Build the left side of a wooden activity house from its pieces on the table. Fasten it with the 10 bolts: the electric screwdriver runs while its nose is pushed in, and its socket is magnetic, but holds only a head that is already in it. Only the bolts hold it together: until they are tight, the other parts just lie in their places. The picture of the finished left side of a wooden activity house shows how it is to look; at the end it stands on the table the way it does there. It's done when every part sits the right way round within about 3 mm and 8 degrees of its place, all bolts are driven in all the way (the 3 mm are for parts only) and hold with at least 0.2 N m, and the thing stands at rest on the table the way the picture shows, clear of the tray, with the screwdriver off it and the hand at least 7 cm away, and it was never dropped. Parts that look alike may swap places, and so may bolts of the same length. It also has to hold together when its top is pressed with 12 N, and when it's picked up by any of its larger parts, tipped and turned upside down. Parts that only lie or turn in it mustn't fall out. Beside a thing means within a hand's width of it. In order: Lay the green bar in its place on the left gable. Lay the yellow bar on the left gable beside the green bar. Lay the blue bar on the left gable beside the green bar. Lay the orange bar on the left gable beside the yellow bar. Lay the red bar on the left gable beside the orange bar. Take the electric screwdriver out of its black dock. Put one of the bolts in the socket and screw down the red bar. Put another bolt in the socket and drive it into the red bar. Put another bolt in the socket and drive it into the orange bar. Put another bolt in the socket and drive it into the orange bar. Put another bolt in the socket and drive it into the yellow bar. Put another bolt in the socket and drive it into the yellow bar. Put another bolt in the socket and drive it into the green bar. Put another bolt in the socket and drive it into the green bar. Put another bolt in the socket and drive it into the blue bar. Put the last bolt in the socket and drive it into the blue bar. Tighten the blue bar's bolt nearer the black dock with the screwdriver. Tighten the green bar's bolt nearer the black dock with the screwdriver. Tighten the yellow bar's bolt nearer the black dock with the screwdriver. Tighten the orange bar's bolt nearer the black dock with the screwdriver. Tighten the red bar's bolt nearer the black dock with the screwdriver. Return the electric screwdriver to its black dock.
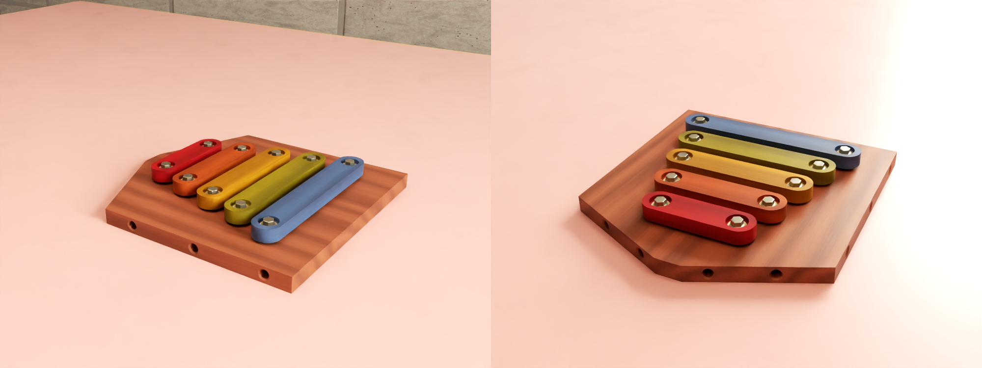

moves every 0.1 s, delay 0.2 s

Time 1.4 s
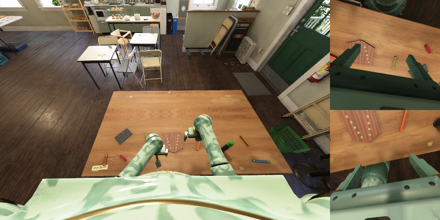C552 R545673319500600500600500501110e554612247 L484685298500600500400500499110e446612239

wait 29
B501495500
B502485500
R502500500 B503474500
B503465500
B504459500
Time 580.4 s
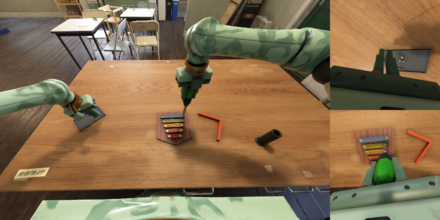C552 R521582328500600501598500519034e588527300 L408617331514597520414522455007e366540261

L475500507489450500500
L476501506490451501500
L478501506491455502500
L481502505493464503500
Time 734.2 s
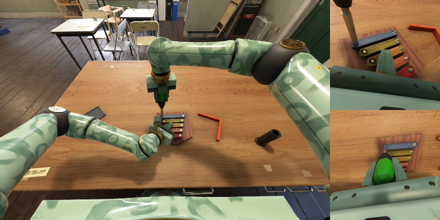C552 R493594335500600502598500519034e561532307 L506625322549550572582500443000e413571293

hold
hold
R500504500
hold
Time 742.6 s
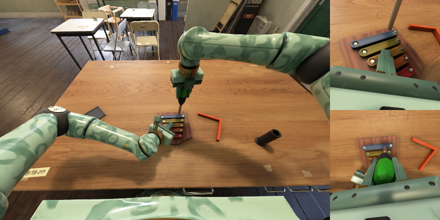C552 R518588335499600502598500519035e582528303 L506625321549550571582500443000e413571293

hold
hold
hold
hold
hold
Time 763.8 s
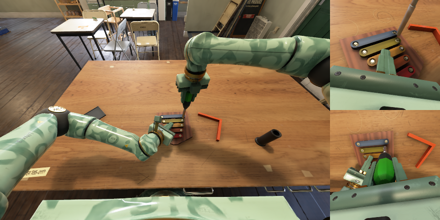C552 R522590330500600502598500519034e588529301 L506625322549550572582500443000e413571293

R499505499
R500505499
R500506499
hold
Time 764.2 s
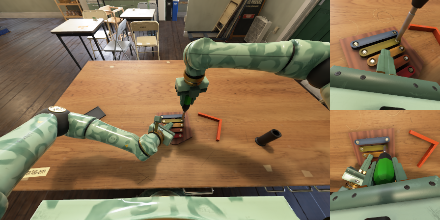C552 R521592329500600502598500519034e588530301 L506625322549550572582500443000e413571293

R500504500
R500504500
R500505500
hold
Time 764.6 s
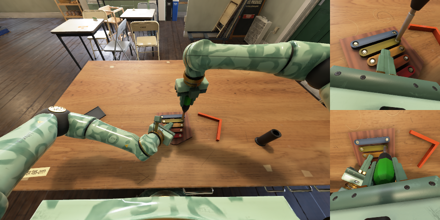C552 R521593329500600502598500519034e588530301 L506625322549550572582500443000e413571293

hold
hold
R500504500
hold
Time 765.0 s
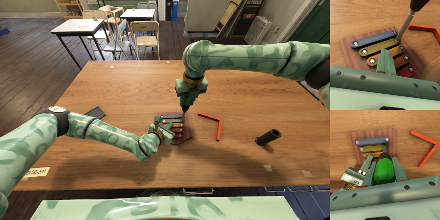C552 R521593329500600502598500519034e588531301 L506625322549550572582500443000e413571293

R500504499
hold
R501505500
hold
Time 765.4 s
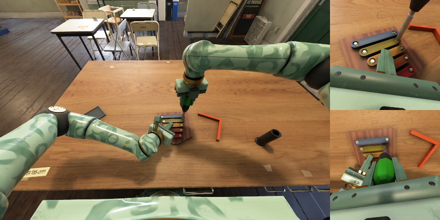C552 R521593329500600502598500519034e588531301 L506625322549550572582500443000e413571293

R500505500
R500505500
R500504500
R501504500
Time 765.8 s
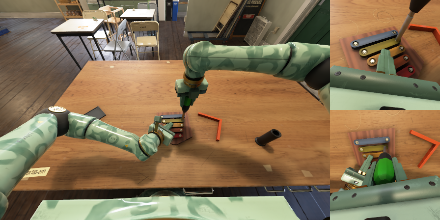C552 R521594329500600502598500519034e588531301 L506625322549550572582500443000e413571293

hold
R500504500
R500504500
hold
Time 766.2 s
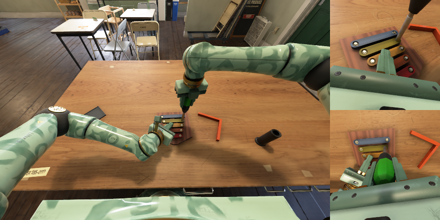C552 R521594329500600502598500519034e588531301 L506625322549550572582500443000e413571293

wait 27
R500502500
R500499500
R501496500
R501494499
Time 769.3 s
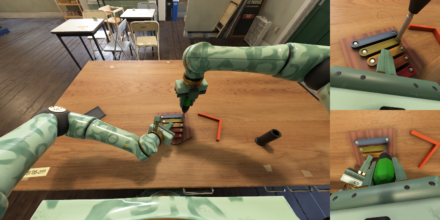C552 R521594329500600502598500519034e588531301 L506625322549550572582500443000e413571293

R500492498
R499488496
R499489492
R499492491
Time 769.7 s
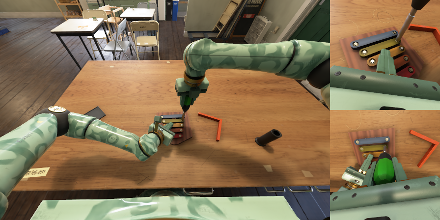C552 R521592328499600502598500519034e589530300 L506625321549550572582500443000e412571293

R499495492
R499496494
hold
hold
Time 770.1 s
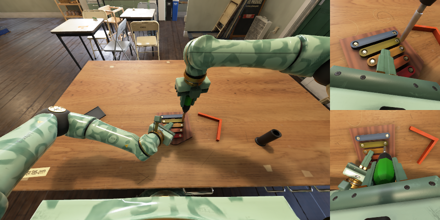C552 R521589325500600502598500519034e589527300 L506625322549550572582500443000e413571293

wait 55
R499500499
R499501497
R499502494
R499504492
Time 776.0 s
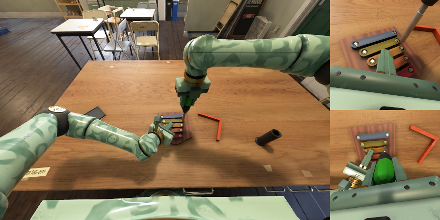C552 R520589324500600502598500519034e589527300 L506625322549550572582500443000e413571293

R498506492
R499506494
R499505497
R500505499
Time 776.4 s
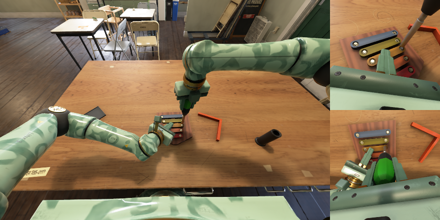C552 R520591322500600502598500519034e589528300 L506625322549550572582500443000e413571293

R500506499
R500505500
R500504500
hold
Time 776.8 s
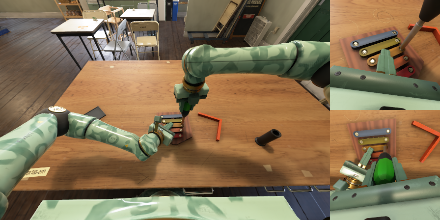C552 R520593321500600502598500519034e589529300 L506625322549550572582500443000e413571293

R500503500
hold
R500503500
hold
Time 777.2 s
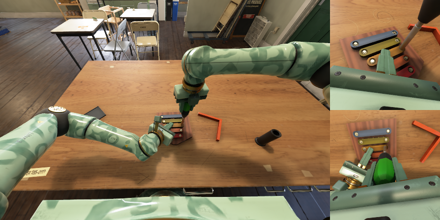C552 R520594321500600502598500519034e589529300 L506625322549550572582500443000e413571293

R500503500
hold
R500504500
hold
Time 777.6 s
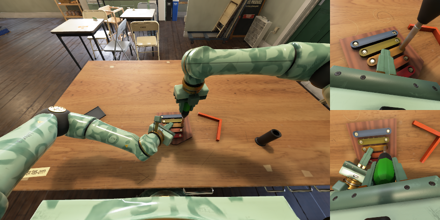C552 R520594321500600502598500519034e589530301 L506625322549550572582500443000e413571293

R500504500
R500504500
R500504500
R500504500
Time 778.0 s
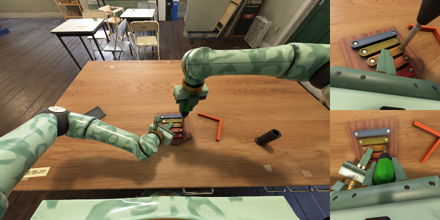C552 R520594321500600502598500520034e589530301 L506625322549550572582500443000e413571293

hold
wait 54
R501502500
R501500500
R501497500
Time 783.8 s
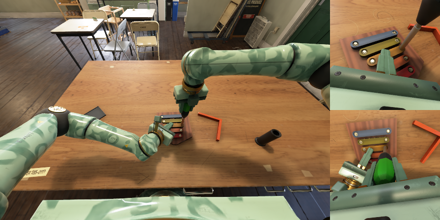C552 R520594321500600502598500519034e589530301 L506625322549550572582500443000e413571293

R500494500
R500492499
R499489497
R499489493
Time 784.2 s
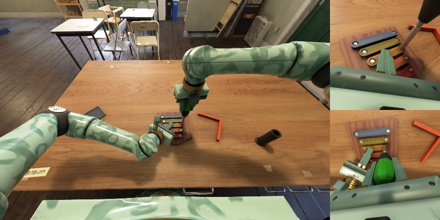C552 R520593321499600502598500519034e589529300 L506625321549550572582500443000e413571293

R498492490
R498494491
R498496493
hold
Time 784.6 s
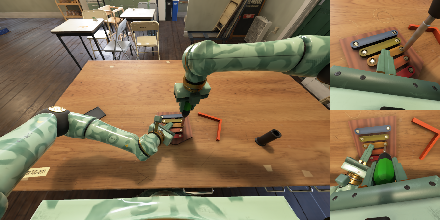C552 R519589318500600502598500519034e589526300 L506625322549550572582500443000e413571293

R500499499
hold
hold
hold
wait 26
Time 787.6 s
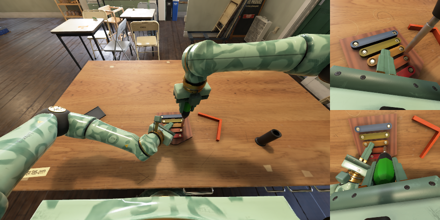C552 R519589317500600502598500519034e589526300 L506625322549550572582500443000e413571293

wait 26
R500499499
R499500497
R499502495
R499504492e500506500
R499505492
R499505494
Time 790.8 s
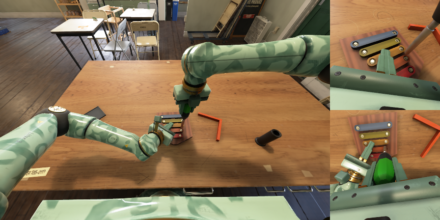C552 R519590316500600502598500519034e589526300 L506625322549550572582500443000e413571293

R499506496
R499505499
R500505499
R500505500
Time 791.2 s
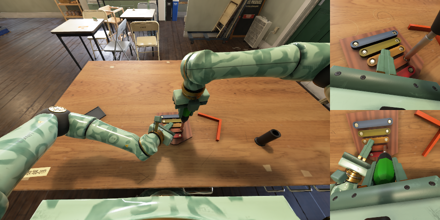C552 R518593314500600502598500519034e589529300 L506625322549550572582500443000e413571293

R500505500
hold
hold
hold
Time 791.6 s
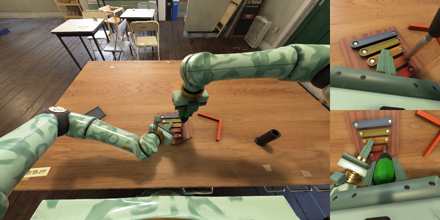C552 R518594314500600502598500519034e589530300 L506625322549550572582500443000e413571293

R500503500
hold
hold
R501503500
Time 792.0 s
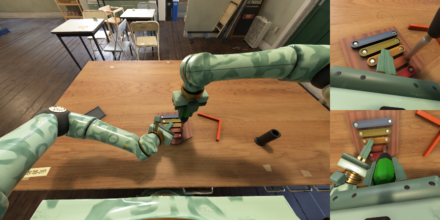C552 R518594314500600502598500519034e589530301 L506625322549550572582500443000e413571293

R501504500
hold
R500504500
hold
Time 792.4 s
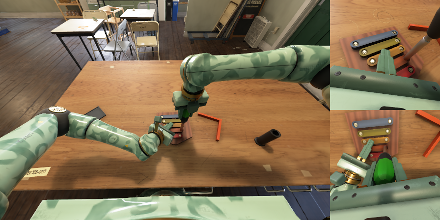C552 R518595314500600502598500519034e589530300 L506625322549550572582500443000e413571293

R501504500
R501504500
hold
hold
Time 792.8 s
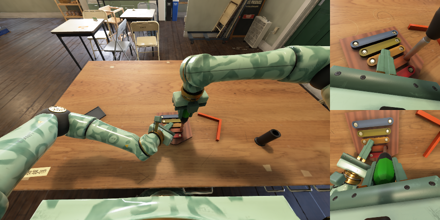C552 R518595314500600502598500519034e589530301 L506625322549550572582500443000e413571293

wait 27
R500502500
R500501500
R501498500
R501495499
R500492499
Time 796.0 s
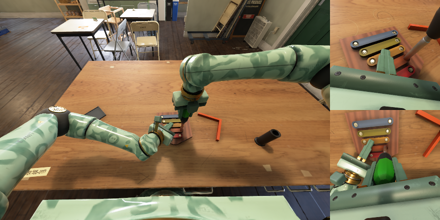C552 R518595314500600502598500519034e589530301 L506625322549550572582500443000e413571293

R500490498
R499489494
R498491491
R498494491
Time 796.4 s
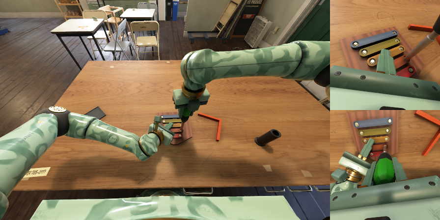C552 R518592313500600502598500519034e589528300 L506625322549550572582500443000e413571293

R498496493
R499497496
hold
R500499499
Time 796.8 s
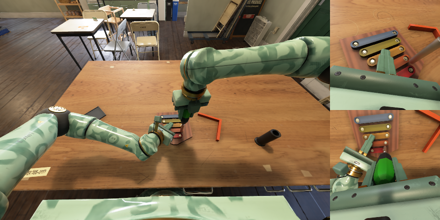C552 R517590310500600502598500519034e589526300 L506625322549550572582500443000e413571293

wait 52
R500499499
R499500497
R498501495
R498503492
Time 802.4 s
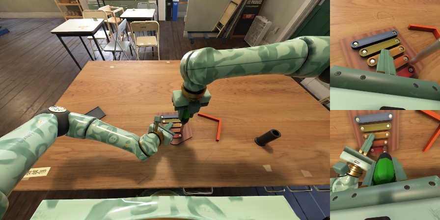C552 R517590310500600502598500519034e589526300 L506625322549550572582500443000e413571293

R498505492
R499506494
R499506497
R500505499
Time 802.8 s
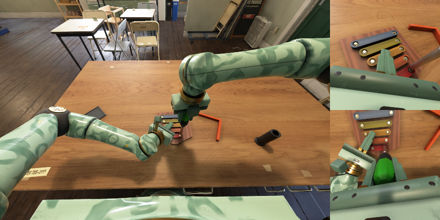C552 R517591307500600502598500519034e588526300 L506625322549550572582500443000e413571293

R500505499
R500505499
R500504500
R500504500
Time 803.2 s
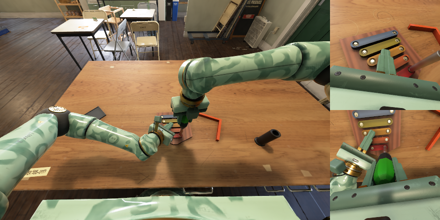C552 R516593306500600502598500519034e588528301 L506625322549550572582500443000e413571293

hold
hold
R500504500
hold
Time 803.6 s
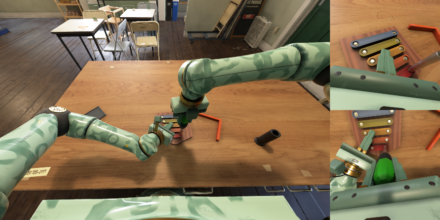C552 R516594306500600502598500519034e588528301 L506625322549550572582500443000e413571293

hold
hold
R500504500
hold
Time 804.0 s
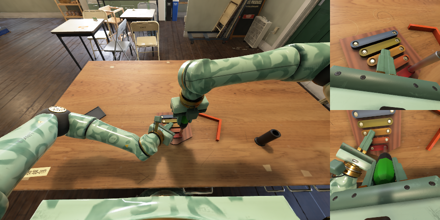C552 R516594307500600502598500519034e588528301 L506625322549550572582500443000e413571293

R500504500
R500505500
hold
R500504500
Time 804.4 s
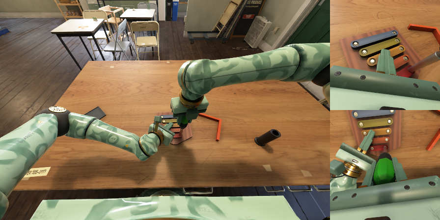C552 R516594307500600502598500519034e588528301 L506625322549550572582500443000e413571293

hold
R500504500
hold
hold
